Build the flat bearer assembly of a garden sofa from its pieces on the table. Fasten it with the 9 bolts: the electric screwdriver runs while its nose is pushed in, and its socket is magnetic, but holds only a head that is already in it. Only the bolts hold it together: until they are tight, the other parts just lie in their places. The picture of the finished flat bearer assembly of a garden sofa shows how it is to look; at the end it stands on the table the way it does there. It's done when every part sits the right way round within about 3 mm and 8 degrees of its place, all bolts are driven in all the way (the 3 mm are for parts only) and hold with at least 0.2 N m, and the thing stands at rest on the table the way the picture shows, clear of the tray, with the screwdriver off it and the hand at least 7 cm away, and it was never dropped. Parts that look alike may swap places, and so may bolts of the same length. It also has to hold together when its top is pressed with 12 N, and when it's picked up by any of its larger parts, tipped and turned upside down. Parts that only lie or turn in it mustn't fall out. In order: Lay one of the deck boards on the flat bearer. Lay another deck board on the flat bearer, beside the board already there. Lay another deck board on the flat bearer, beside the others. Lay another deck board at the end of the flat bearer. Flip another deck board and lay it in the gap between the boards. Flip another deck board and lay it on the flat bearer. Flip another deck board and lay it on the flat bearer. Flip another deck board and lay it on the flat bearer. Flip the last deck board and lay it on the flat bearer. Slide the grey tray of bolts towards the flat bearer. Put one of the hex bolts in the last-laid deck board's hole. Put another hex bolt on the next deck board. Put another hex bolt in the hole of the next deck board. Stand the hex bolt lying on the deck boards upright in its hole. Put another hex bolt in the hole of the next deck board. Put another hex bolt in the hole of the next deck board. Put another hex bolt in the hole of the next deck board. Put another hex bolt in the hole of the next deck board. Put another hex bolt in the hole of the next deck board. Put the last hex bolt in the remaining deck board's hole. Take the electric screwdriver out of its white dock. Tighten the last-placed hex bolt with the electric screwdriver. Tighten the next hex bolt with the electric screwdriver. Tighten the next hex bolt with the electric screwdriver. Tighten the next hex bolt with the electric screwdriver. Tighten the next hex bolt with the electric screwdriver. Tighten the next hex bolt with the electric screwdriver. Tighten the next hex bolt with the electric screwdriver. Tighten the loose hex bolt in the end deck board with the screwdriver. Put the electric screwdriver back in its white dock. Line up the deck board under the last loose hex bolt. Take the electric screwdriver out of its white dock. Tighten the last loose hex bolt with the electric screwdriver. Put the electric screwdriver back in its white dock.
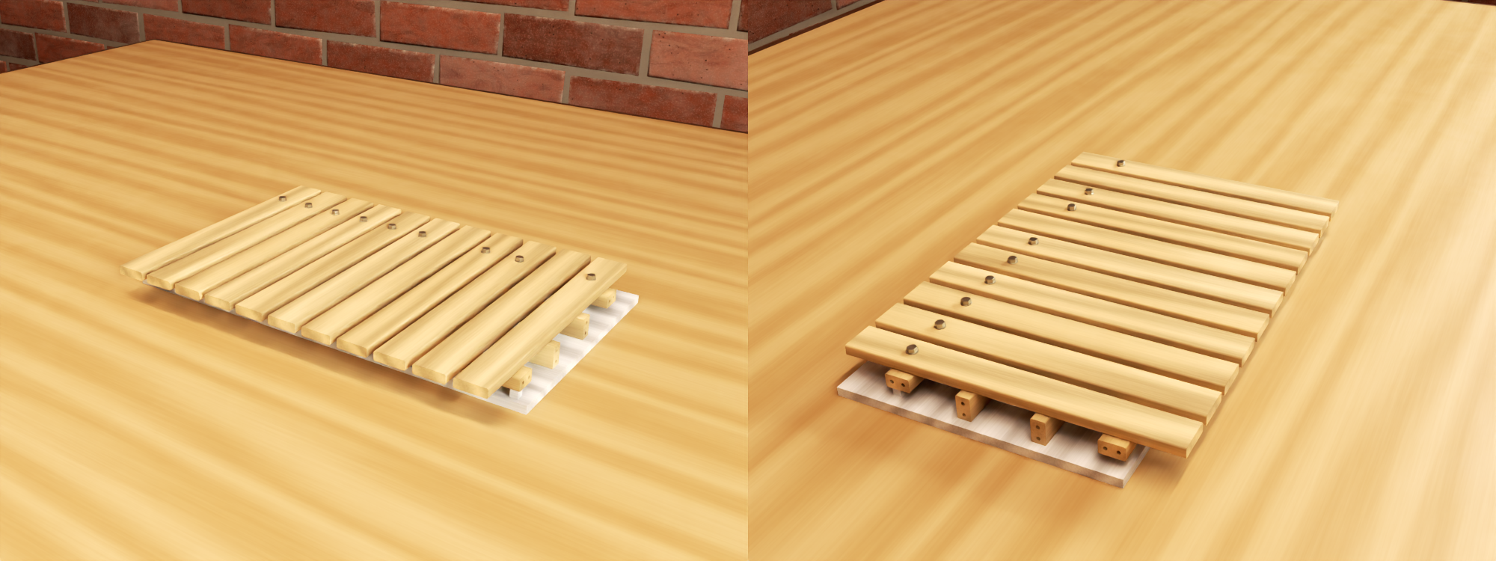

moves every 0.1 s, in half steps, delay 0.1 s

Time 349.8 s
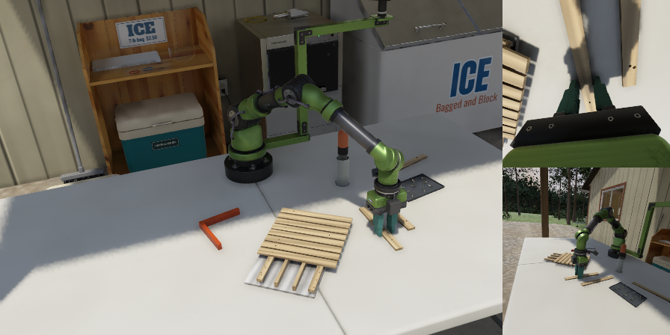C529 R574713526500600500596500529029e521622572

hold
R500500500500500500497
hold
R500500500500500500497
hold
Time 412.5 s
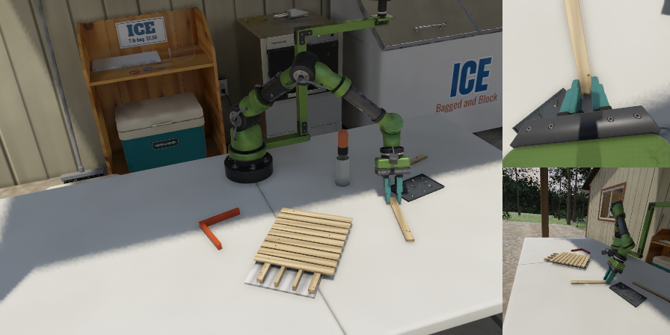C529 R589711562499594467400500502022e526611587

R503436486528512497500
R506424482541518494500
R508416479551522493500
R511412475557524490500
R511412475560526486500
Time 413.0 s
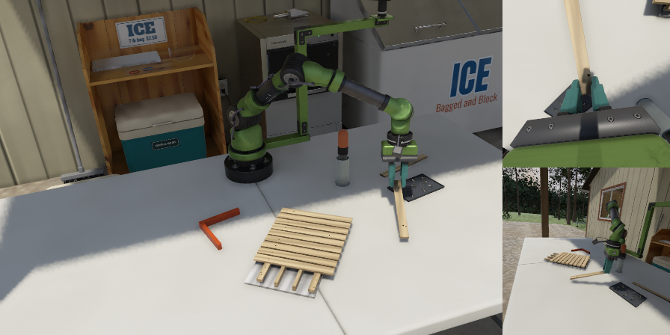C529 R591694558500600497401501516022e520611580

R510416477560526484500
R510422479560526480500
R510432479561526478500
R512444479559526476500
R514456479555528471500
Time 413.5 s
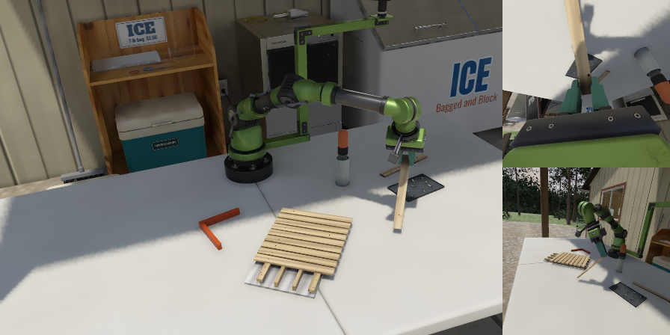C529 R594670551525581553409501542022e517626566

R514470479553528469500
R514482479554526465500
R510496479550524465500
R506508477541524468500e443552462
R497516474530520477500
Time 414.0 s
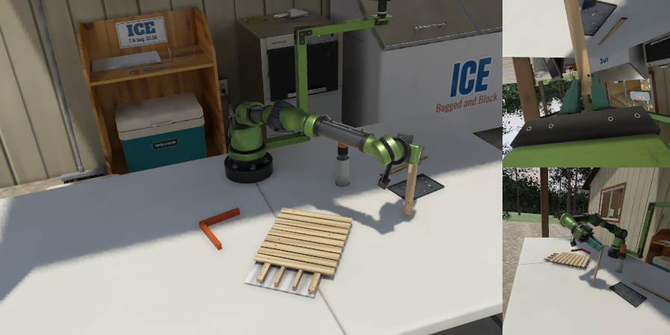C529 R597664546557540572421501562022e507636557

R483518468520512486500
R470518463504506496500
R462518458491504507500
R454520453482502518500
R449526449475500526500
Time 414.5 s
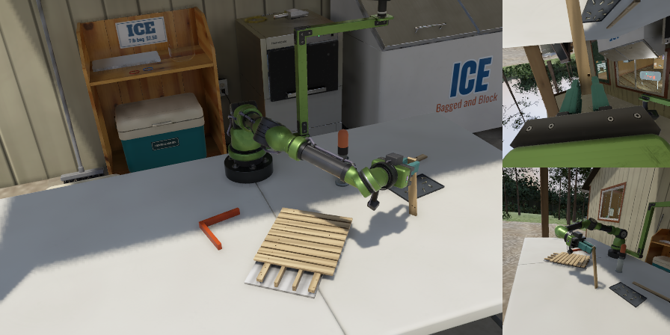C529 R590669535568527568429500570023e499643553

R447530448471498529500
R447532448469498529500
R449534449469500529500
R453536451471500529500
R454542453471500531500
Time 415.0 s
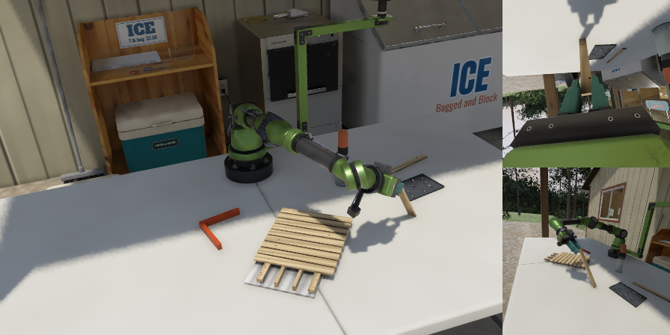C529 R576677521556560557429500570023e503641554

R456548455471500531500
R458552458469500529500
R460554460469500529500
R466558462471500529500
R471560467471500529500
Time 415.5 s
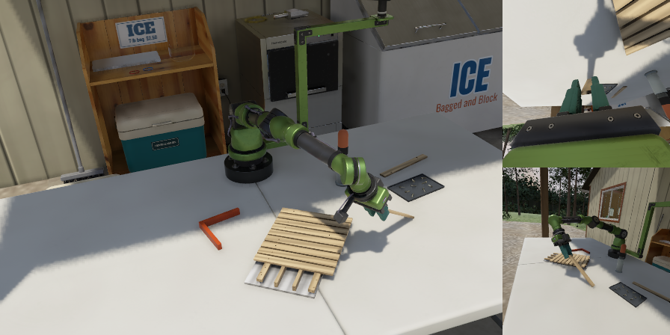C529 R564691509535587536429500570023e504639555

R475556473473500527500
R478550480476500524500
R483544484478500520500
R489538487480500518500
R493534489484500517500
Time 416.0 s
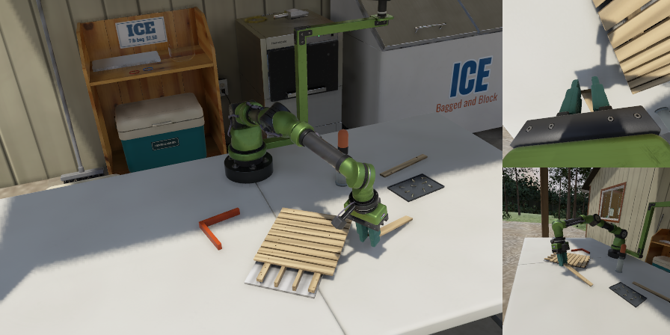C529 R559704503516597516429500570023e505636557

R493532493486500515500
R494530495487500513500
R494526495489500511500
R496518498491500509500
R498514498493500505500
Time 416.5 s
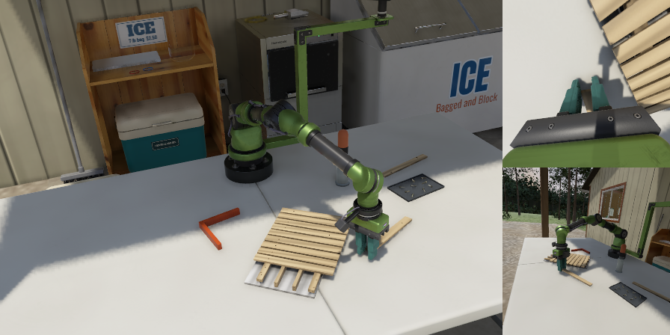C529 R557712501503600503429500570022e508635558

R500506498496500504500
hold
R500500500
hold
hold
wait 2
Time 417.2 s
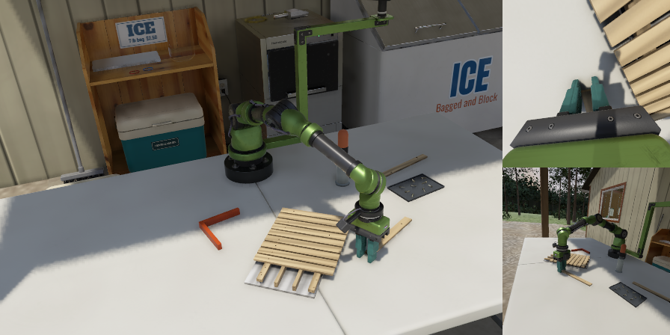C529 R556714501499600499429500570022e509635559

hold
R500500500500500500513
hold
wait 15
R500494500
R500486500500502500500
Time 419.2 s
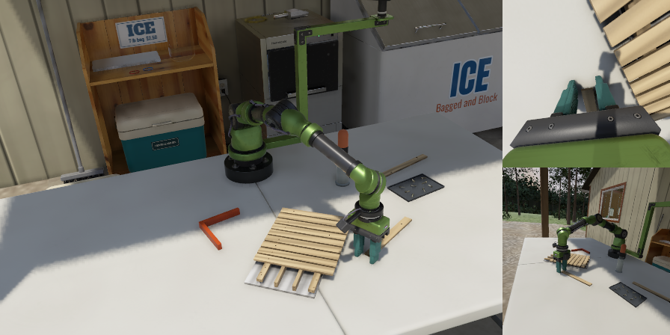C529 R556714501499600499429500570035e509635559

R502478502500510500500
R506476505502522500500
R509476509500538500500
R511478513500550500500
R513482515500562500500
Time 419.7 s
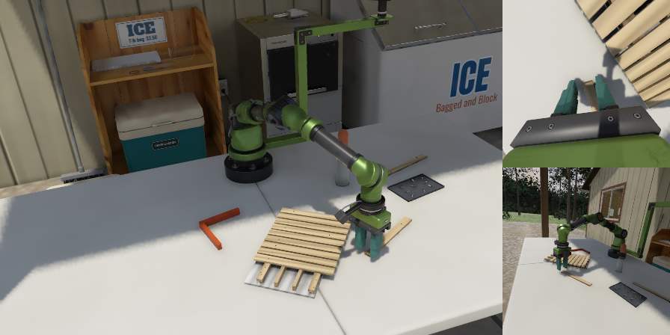C529 R558708502499600499446500584035e510631561

R517488516500572500500
R519488516500574500500
R516490518500574500500e507490509
R516490518500574500500
R516492518500574500500
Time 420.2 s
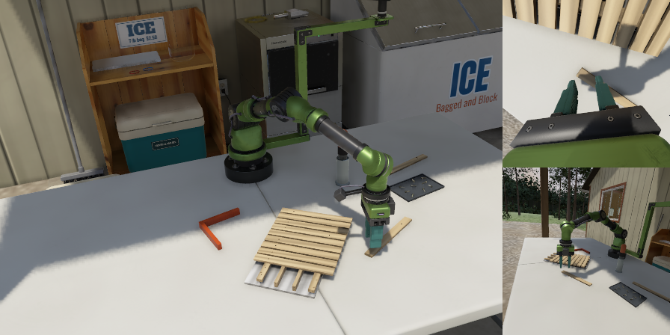C529 R562705507499600500510500599035e513627564

R518492518500574500500
R519494516500574500500
R517494516500574500500
R516496518500574498500
R516498518500574498500
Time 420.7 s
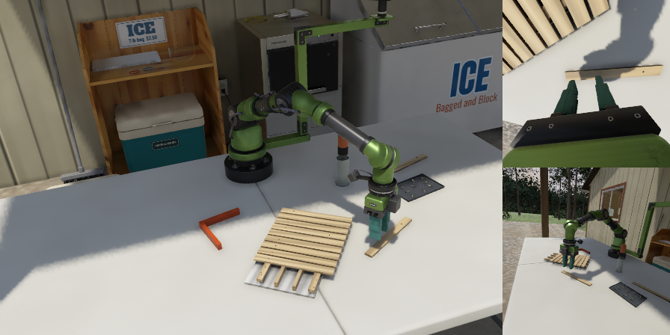C529 R567703511499600500567501574035e516625567

R518500518500574500500
R517500516500574500500
R517498516500574500500
R516498518500574500500
R516502518500576500500
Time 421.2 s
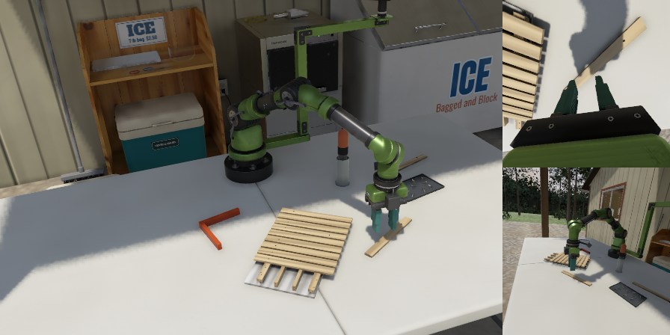C529 R572702516500600500600500506035e521623572

R518502518500574500500
R518500518500572500500
R515500516500566500500
R511502513500556500500
R509502509500540500500
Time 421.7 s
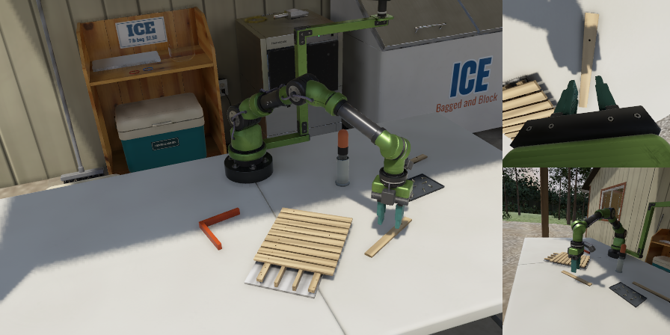C529 R576703521499600500585500447035e525623575

R506502505500526500500
R502502502500512500500
hold
hold
hold
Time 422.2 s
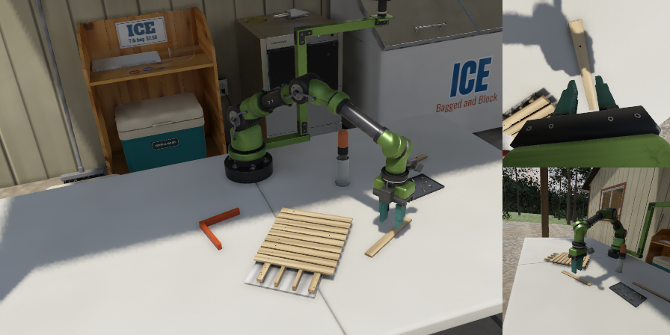C529 R577703522499600500572500430035e526623576

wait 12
R500502500
R500510500
R498522498
R496534496500502500500
R494540495e495516485
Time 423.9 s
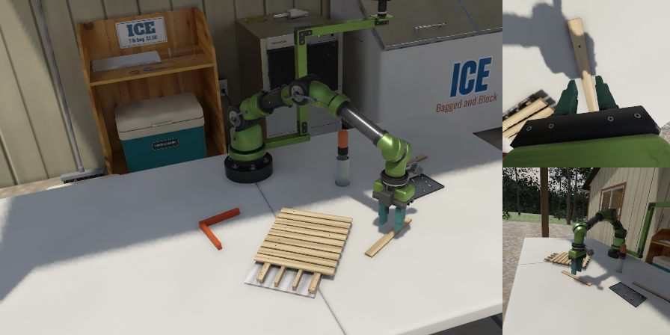C529 R577706522499600500571500430035e527624576

R496534496
R498524498
R498518500
R498512500
R500508498
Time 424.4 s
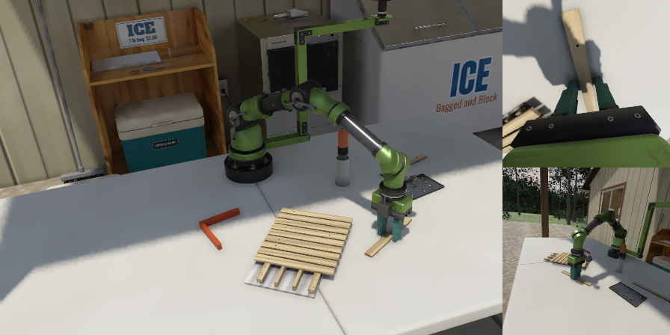C529 R576714521499600500571500430035e527627573

hold
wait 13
R500498500
R500494500500500500497
R500494500
hold
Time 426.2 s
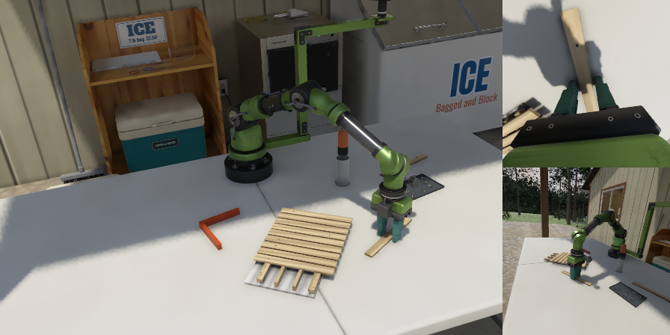C529 R576714521500600500571500430033e526627573

R500498500500500500497
hold
R500500500500500500497
hold
R500500500500500500497
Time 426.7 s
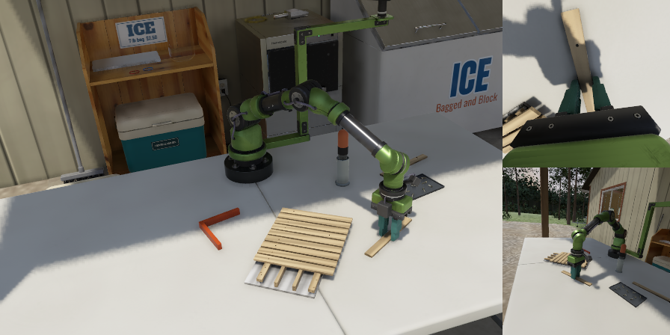C529 R576713521500600500571500430026e526627573

hold
R500500500500500500497
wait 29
R500494500
R500488500
R500476500
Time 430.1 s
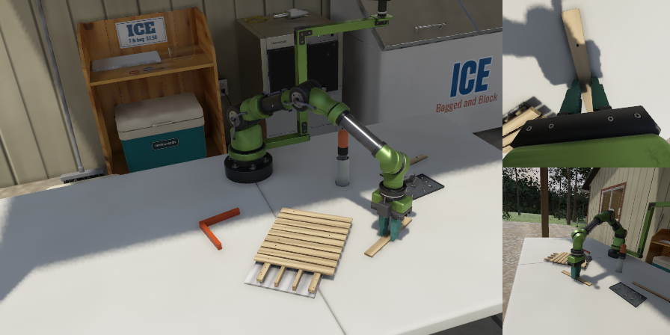C529 R576713521499600500571500430022e526627573

R500464500
R492456497500494500500
R481454492500486500500
R464458482500472500500
R446462473500458500500
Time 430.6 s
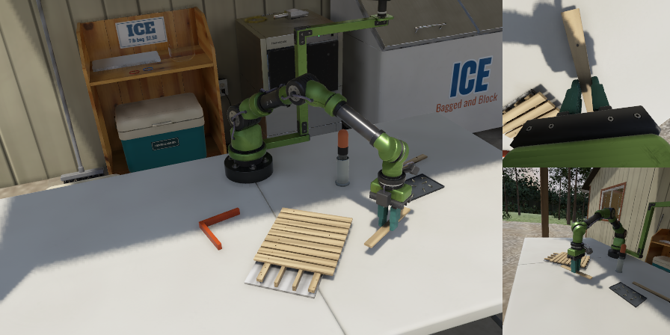C529 R574703520500600500574500433022e524622575

R431470463500444500500
R420478460502434500500
R414484455502430500500
R412488453500428500500
R412492453500426500500
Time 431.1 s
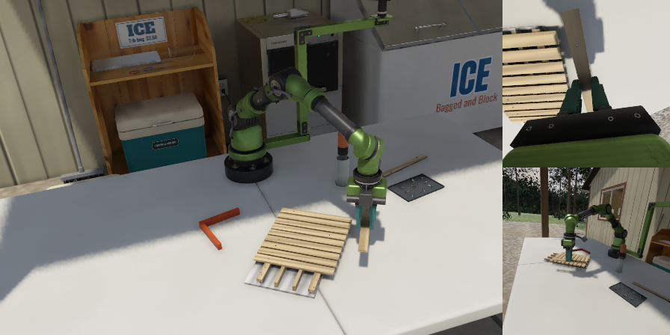C529 R553695509500600500599500488022e508615569

R410498453500426502500
R410504455500428502500
R412506457500428500500
R410510457500426500500
R406516458500428500500
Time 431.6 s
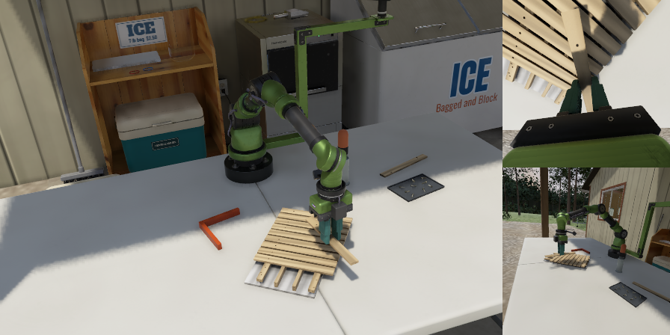C529 R530695497500600500588500548022e497617564

R411522461500432500500
R421522464500438500500
R441524472500452500500
R458524480498466502500
R477520488498480502500
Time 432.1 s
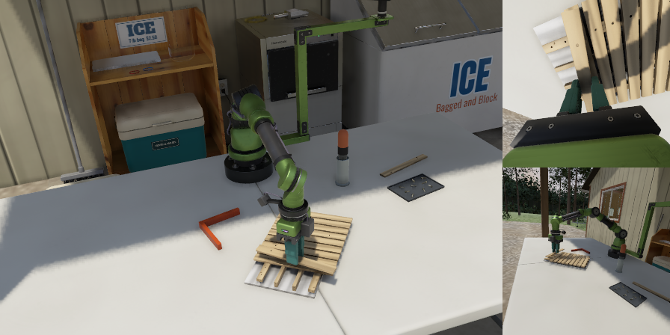C529 R507702487500600500543500590022e485624558

R492514495500492500500
R498508500
R500502500
hold
hold
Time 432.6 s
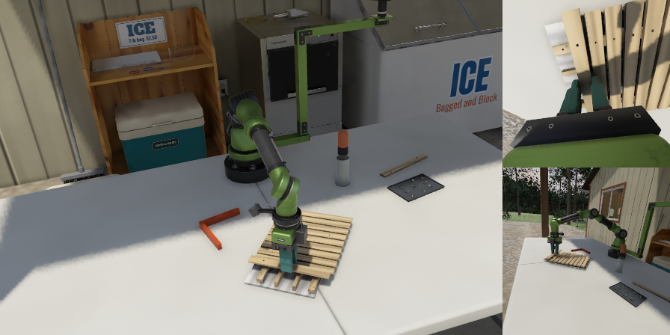C529 R505704486500600500538500593022e484625557

hold
hold
R500500500500498500500
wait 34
R500502500
R502504500
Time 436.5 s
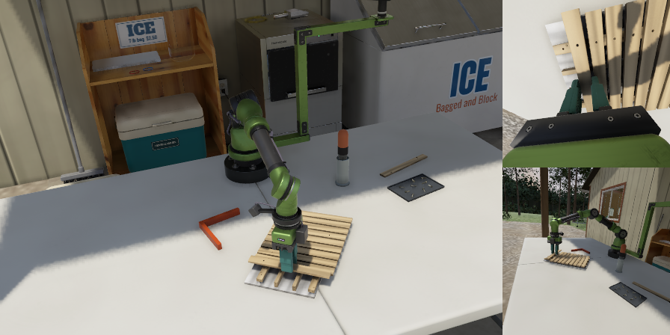C529 R505704486499600500537500593022e484625557

R504508500
R504512500
R504512500
R502508500
hold
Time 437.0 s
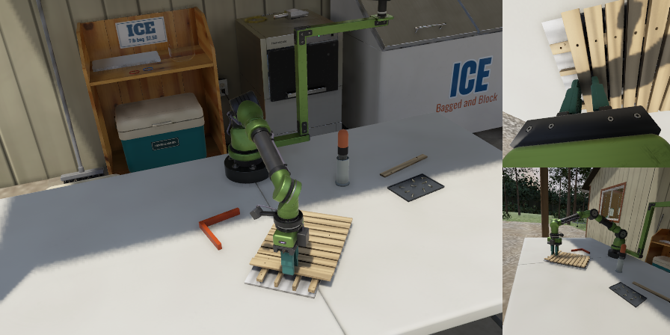C529 R506707486499600500537500593022e485626557

hold
hold
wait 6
R498502498
hold
hold
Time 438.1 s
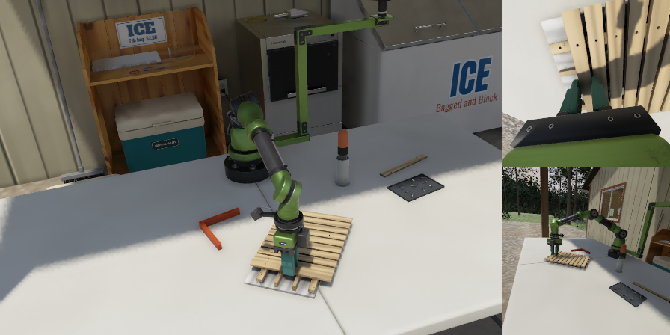C529 R506707485499600500537500593022e485626556

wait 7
R500500500500500500513
hold
hold
hold
hold
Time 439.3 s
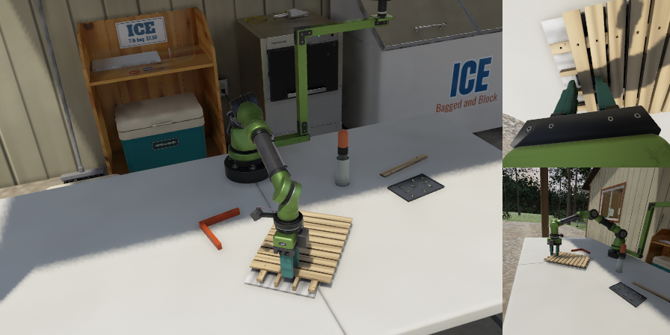C529 R506707485499600500537500593035e485626556

R500492500
R500480500
R500472500
R500472500
R500480500
hold
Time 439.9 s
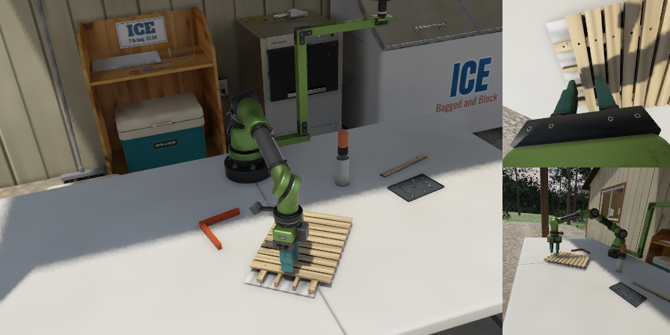C529 R506702485499600500537500593035e485624557

hold
R500500500
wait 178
R508500503500498500500
R521498506
R541498514500494500500
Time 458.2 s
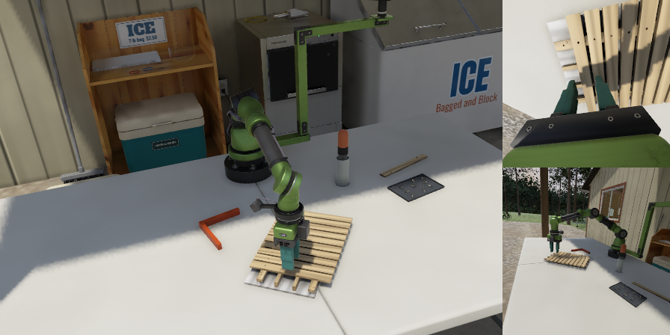C529 R508701486499600500536500593035e486624558

R558496520500490500500
R576494526500488500500
R589494531500486500500
R595492536500486500500e535496510
R593492539500486500500
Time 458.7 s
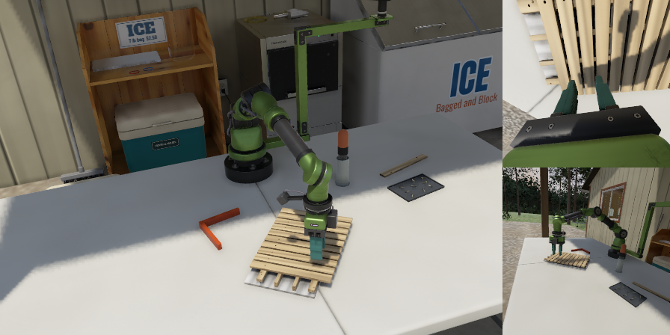C529 R527699493499600500526500597035e493622560

R590492545500484500500
R592494547500484500500
R591496551500484500500
R589494555500484500500
R586494561500486498500
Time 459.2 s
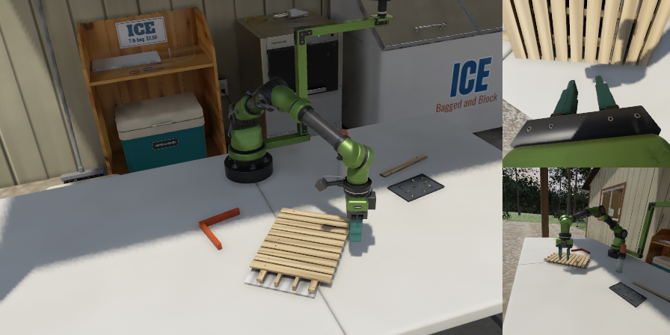C529 R554697507499600500510501599035e506620565

R584496565500486498500
R578498568500484500500
R573498570500484500500
R571500571502486500500
R571502573502486500500
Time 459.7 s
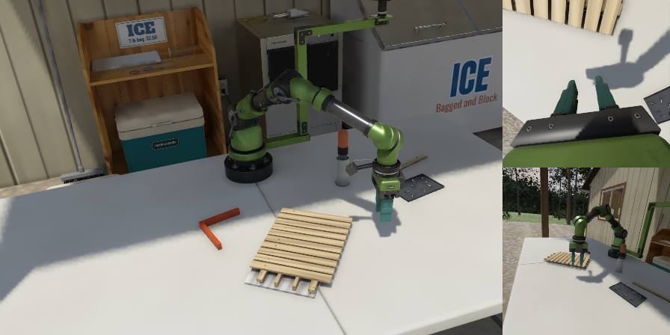C529 R575697526499600500496500600035e516618572

R569502577500484500500
R566502581500484500500
R562502583500484500500
R558504584500484500500
R554504588500484498500
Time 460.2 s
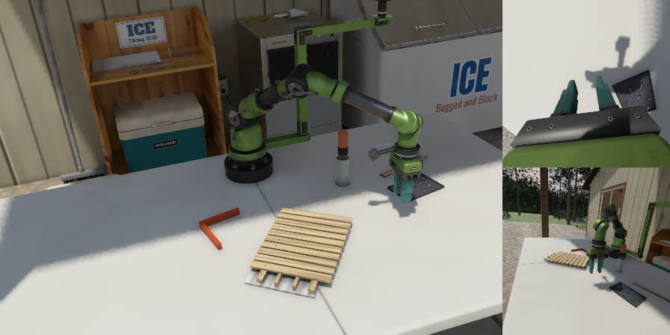C529 R593698549499600500481500598035e526618580

R547506589500484498500
R543508593500484500500e524500524
R541510595500484500500
R536510598500484500500
R532508598500486500500
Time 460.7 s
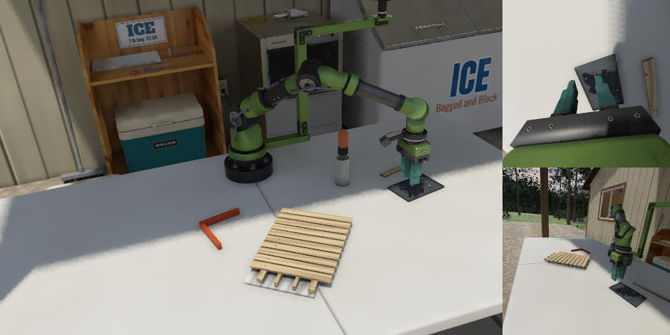C529 R604700572500600499467500595035e531617586

R528510597500486500500
R524514597502484500500
R520514597502484500500
R518514598500484500500
R515512592500486500500
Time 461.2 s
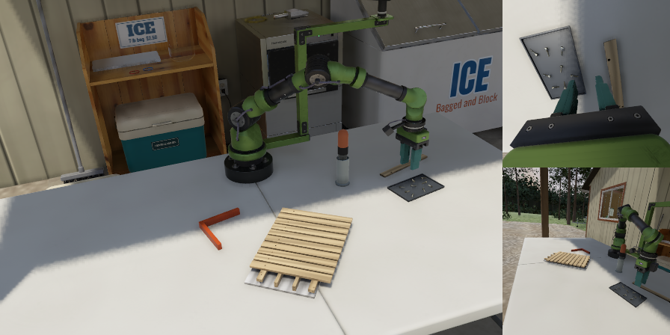C529 R611703602499600499453500588035e539618598

R512510582500488498500
R508508561500490498500
R504504541500492500500
R502502520
R501502508
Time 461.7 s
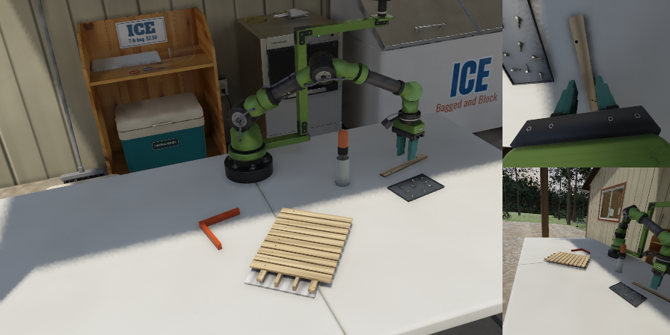C529 R613705616500600499446501584035e542618604

hold
hold
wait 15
R500504500
R498510500
R496520498
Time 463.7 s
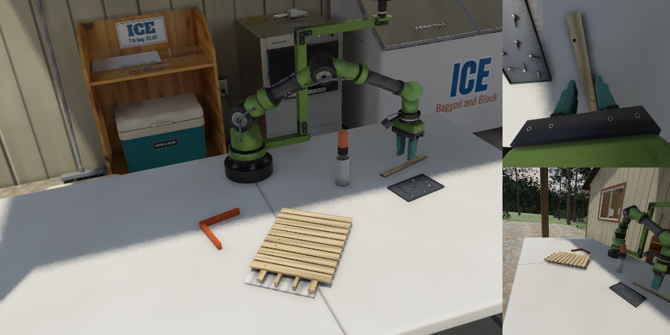C529 R613706616500600499446500584035e542619604

R494530497
R496532500
R500526500
R500518500
R500514500
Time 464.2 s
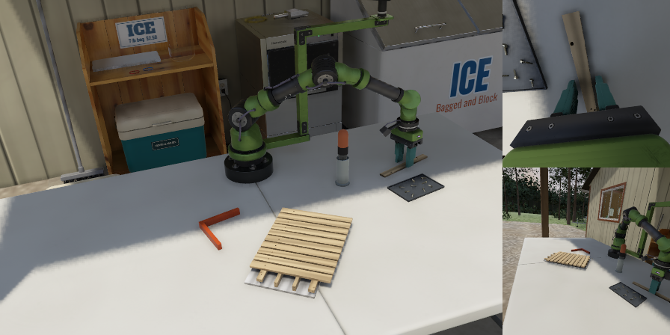C529 R612713616500600499446500584035e544621603

R500508500
R500506500
hold
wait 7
R502502500
R502500500
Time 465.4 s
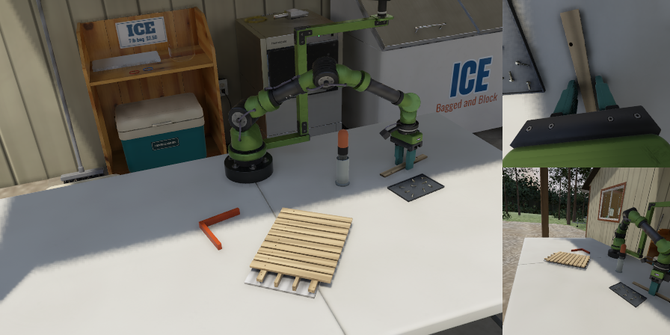C529 R612714616500600500446500584036e544622603

R502498500500500500497
hold
hold
hold
R500500500500502500497
hold
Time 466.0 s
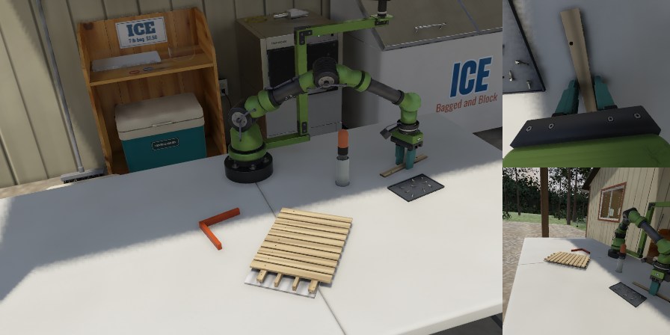C529 R613714616500600500446500584033e544622603

R500500500500500500497
hold
R500500500500500500497
hold
R500500500500500500497
